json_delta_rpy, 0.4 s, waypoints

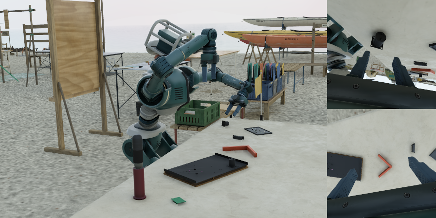R 361 -206 1112, 0 0 -100, 0 100 0, 110. L 325 261 835, -29 -69 -67, 92 -39 0, 49. Base. Camera 1066 -2110 1379, -44 87 -20, 90 45 -3

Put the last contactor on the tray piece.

{"left": {"position": {"x": -2.2, "y": -1.8, "z": -4.9}, "rotation": {"roll": 0.0, "pitch": -0.1, "yaw": -1.7}}, "base": {"forward": 0.0, "left": 0.2, "turn_left": 0.0}}
